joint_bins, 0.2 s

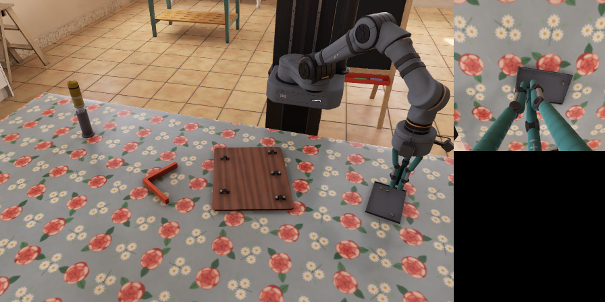R joints -35 -8 41 82 -17 64 75, 503 392 49, 1 2 -100, 76 65 2, 10. Torso joints 634. Base. Camera 1396 147 766, -76 -25 -60, -31 95 -1

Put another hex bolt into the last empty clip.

133 122 126 130 112 141 84 15 128 128 128 128
